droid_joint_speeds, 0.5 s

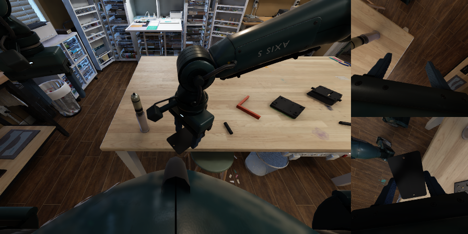R joints 121 20 -110 122 -68 69 -35, 313 -32 953, 0 1 -100, 79 61 0, 61. L joints 94 67 -69 112 -79 112 -113, 390 320 1041, 0 0 -100, -34 94 0, 77. Torso joints 340. Base. Head 0 48. Camera 107 0 1266, 67 0 -74, 0 -100 0

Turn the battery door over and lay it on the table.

[0.00, 0.01, 0.00, 0.01, 0.00, 0.00, 0.00, 0.53, 0.00, 0.00, 0.00, 0.00, 0.00, 0.00, 0.01, 0.30, 0.000, 0.002, -0.027, -0.003, 0.00, 0.00]
